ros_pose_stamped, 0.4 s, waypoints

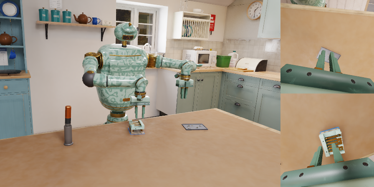R 498 -76 101, 3 1 -100, -33 -94 -2, 29. L 467 283 183, 1 0 -100, 17 99 0, 14. Base. Camera 1618 -724 549, -84 49 -23, 49 87 4
right_pose: {position: {x: 0.4985, y: -0.0764, z: 0.1010}, orientation: {x: -0.985, y: 0.170, z: -0.013, w: 0.008}}
right_gripper: {position: 0.0289}
left_pose: {position: {x: 0.4674, y: 0.2827, z: 0.1832}, orientation: {x: 0.083, y: 0.997, z: 0.000, w: 0.003}}
left_gripper: {position: 0.0140}
base: {forward: 0.0000, left: 0.0000, turn_left: 0.000}

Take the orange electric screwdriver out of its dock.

right_pose: {position: {x: 0.4966, y: -0.2167, z: 0.1662}, orientation: {x: -0.930, y: 0.367, z: -0.008, w: 0.006}}
left_pose: {position: {x: 0.4672, y: 0.2824, z: 0.1834}, orientation: {x: 0.083, y: 0.997, z: 0.001, w: 0.003}}
